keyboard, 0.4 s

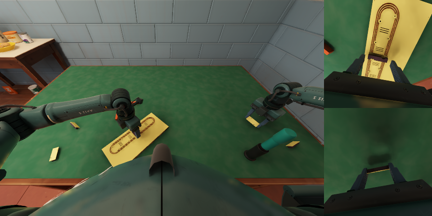R 497 480 341, 0 100 0, 42 0 -91, 58. L -142 469 275, 0 100 -1, 72 -1 -70, 72. Base. Head 0 48. Camera 513, 0 74 67, 100 0 0

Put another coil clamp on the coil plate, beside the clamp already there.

R> a35 r54 s5 i1 q9 j4 x10 L> d10 r62 w4 k5 q6 l8 x42
